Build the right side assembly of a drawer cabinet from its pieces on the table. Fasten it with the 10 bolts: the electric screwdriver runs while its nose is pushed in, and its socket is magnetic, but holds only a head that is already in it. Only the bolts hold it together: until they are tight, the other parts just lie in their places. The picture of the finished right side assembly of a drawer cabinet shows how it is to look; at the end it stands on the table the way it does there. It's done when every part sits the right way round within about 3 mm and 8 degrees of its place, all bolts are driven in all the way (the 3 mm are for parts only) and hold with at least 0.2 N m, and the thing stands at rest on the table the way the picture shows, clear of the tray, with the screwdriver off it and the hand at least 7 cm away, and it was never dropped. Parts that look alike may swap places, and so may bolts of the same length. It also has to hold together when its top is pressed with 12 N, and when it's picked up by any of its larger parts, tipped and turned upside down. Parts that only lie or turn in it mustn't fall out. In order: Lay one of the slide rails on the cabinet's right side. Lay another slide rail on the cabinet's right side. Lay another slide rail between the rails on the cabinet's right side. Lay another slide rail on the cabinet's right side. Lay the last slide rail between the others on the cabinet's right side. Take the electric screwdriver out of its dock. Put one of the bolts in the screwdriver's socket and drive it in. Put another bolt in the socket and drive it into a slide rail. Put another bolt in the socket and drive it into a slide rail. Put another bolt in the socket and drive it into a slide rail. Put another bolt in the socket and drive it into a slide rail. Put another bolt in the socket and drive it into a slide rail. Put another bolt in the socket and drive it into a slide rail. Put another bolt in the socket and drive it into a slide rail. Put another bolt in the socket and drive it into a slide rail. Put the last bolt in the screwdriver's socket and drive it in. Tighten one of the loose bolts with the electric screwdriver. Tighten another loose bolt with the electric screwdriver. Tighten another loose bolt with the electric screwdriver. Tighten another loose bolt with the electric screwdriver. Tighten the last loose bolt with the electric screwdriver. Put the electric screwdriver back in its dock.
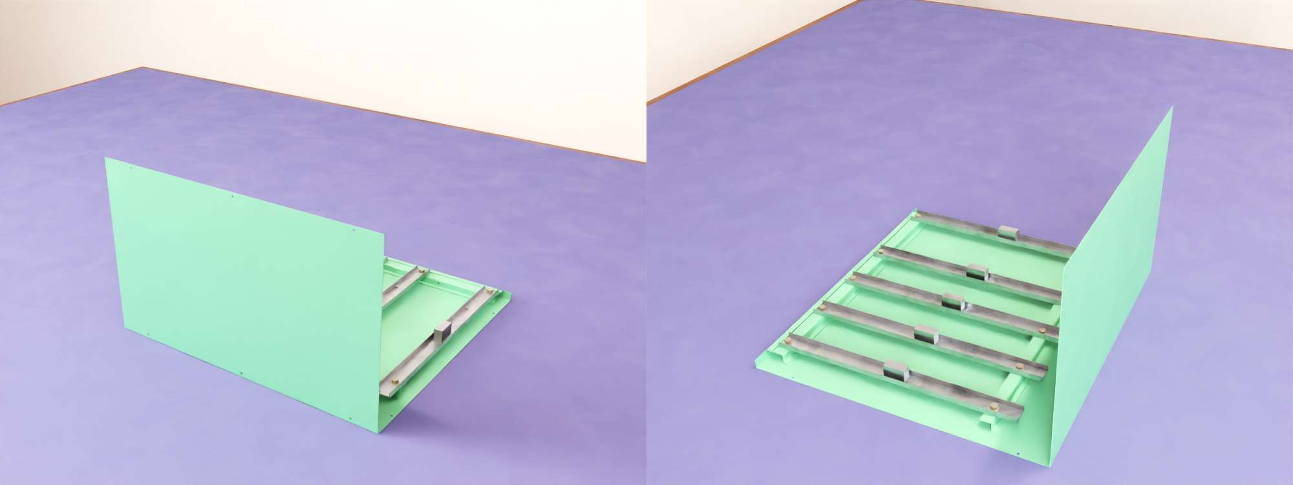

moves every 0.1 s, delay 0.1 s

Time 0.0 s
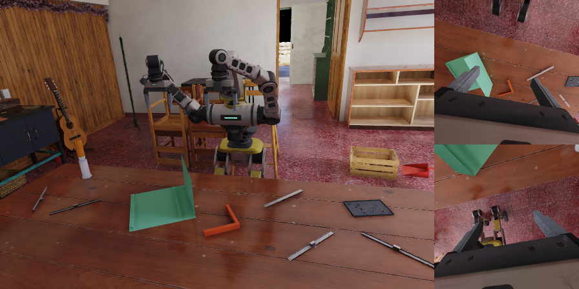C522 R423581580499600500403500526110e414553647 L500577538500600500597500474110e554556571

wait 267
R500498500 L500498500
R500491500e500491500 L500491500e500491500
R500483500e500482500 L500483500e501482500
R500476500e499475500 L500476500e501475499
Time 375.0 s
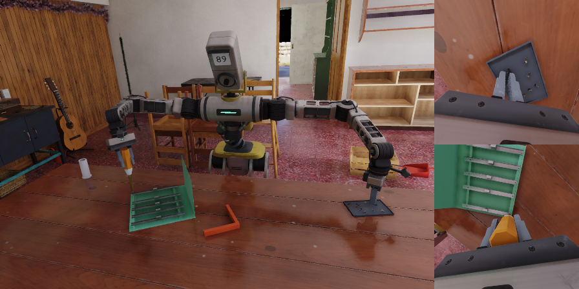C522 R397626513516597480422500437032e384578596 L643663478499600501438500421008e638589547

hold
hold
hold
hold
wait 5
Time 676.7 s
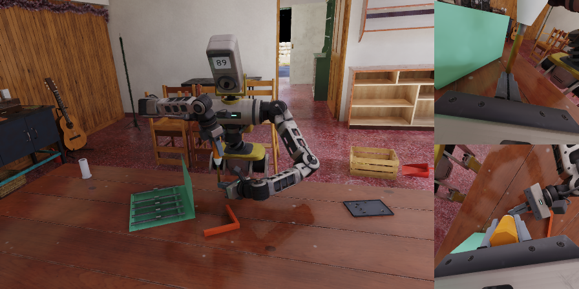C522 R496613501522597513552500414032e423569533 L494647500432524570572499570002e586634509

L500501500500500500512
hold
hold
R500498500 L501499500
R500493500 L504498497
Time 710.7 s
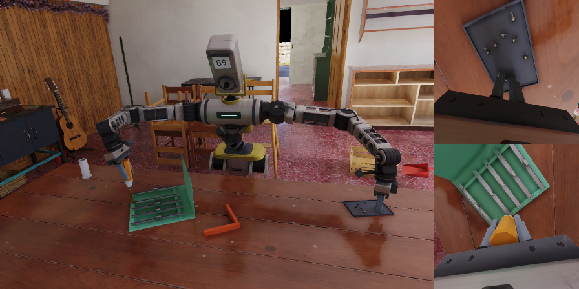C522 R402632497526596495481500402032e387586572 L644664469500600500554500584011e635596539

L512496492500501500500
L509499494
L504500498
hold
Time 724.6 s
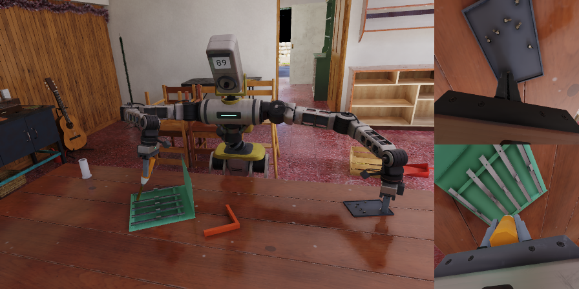C522 R420632501485597483485480403032e388583571 L648665466500600500555500584002e633600536

L488485503501500502500
L473485506502501503500
L459487508504501506500
L451490511506501509500
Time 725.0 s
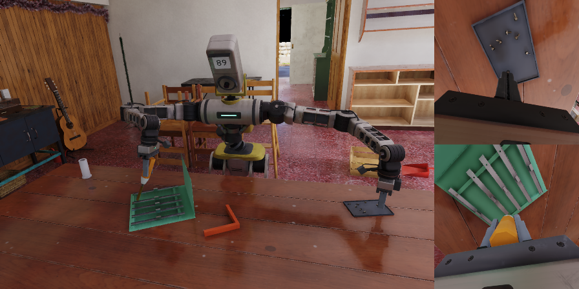C522 R420632501485597483485480403032e388583571 L642660467498600501555500583002e634597538

L447493511507502511500
R500498500 L446495512508503511500
R500494500 L444495512508502512500
R500488500500499500500 L444495512508502512500
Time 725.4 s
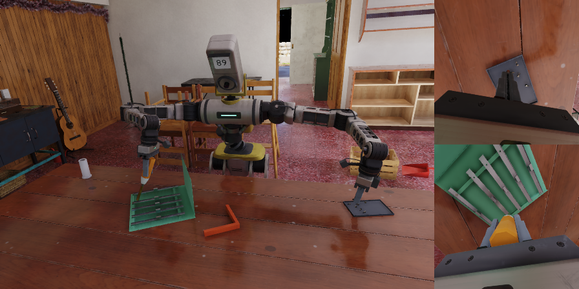C522 R420632501485597483485480403032e388583571 L620656472485598511558500582002e634597538

R503478498500498499500 L446496512508502511500
R506468495501496498500 L446496511508502511500
R512462489502493497500e508483487 L446496511508502511500
R518460485502491496500 L446497512508502511500
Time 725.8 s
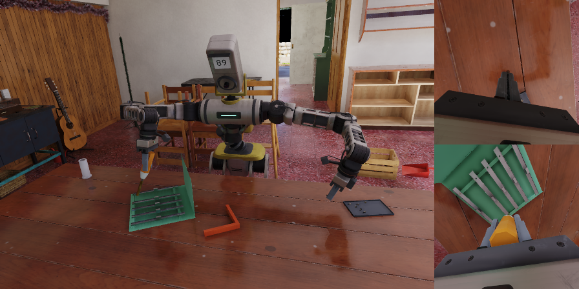C522 R421624500487598483488481403032e389580570 L597654477470592523560500580002e632601534

R523461481502490495500 L447497512508502511500
R527464480502490495500 L447496512508502511500
R532468480502491495500 L446497512508502511500e487513485
R535471481502491495500 L446497511508502511500
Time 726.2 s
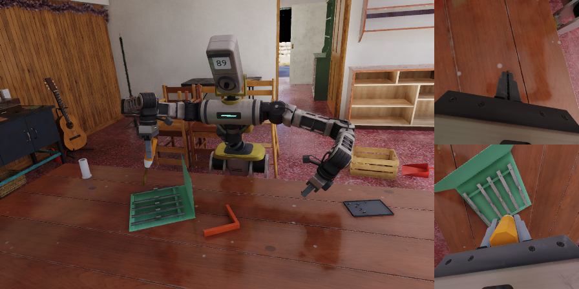C522 R430607493496599485500485401032e395573560 L574653482457583535563500578002e628608529

R539474483502490495500 L447496511508502510500
R542477486503490495500 L448496512509502510500
R545479490503490495500 L448496512509502510500
R546482495503491496500 L448497511508502510500
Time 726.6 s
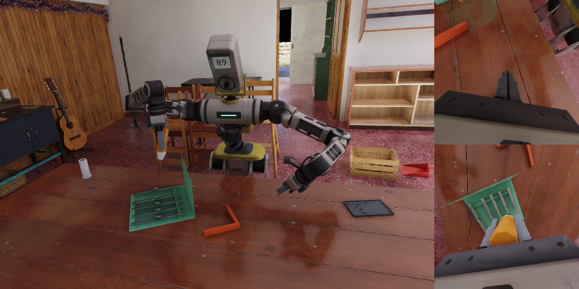C522 R449595485507599490515489402032e409565545 L548651488445569548566499575002e618617520

R548486500503491496500 L447497511508502510500
R549490505503491496500 L448497511509502510500
R548495511503490495500 L448496511509502510500
R546500516504490495500 L447496511508502510500
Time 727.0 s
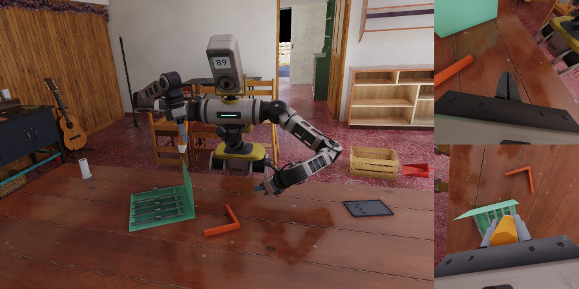C522 R470590485514599497528493404032e420563537 L525650493439553558568499573002e606626514

R543506521504491496500 L448496511509502510500
R540512524504491496500 L451496511509502510500
R534519525504491496500 L459497510509501509500
R528525525505491496500 L467497508508501509500
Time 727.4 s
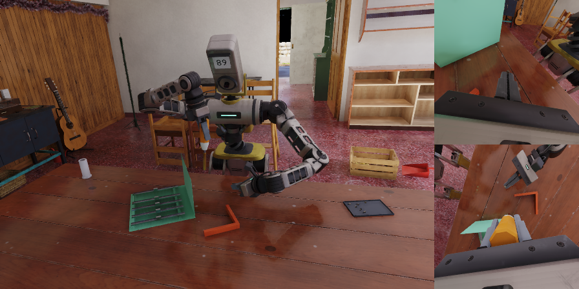C522 R487593493519598503540496408032e424564534 L506648497435538566571500571002e594632511

R519527519504492497500 L477498505506501507500
R510527511503494498500 L486498503504501504500
R504520505502496499500 L493499501
R500512502
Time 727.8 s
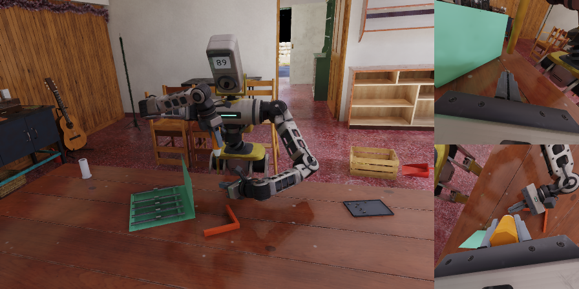C522 R496604501522597511550499414032e424570531 L495647500433524570572500569002e585636510

R499504500 L499500500
R499501500
hold
hold
